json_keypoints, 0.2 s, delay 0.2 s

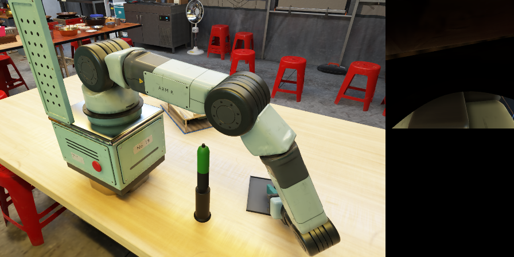R 173 -461 26, 74 58 -35, -62 79 0, 11. Camera -430 -567 579, 72 46 -51, 54 -84 -1
{"arm": {"points": [84.4, -530.5, 67.4, 182.6, -473.4, 25.7, 163.6, -449.0, 25.6]}}

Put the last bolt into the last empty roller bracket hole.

{"arm": {"points": [84.7, -529.6, 64.0, 183.0, -472.7, 22.2, 163.9, -448.3, 22.1]}}
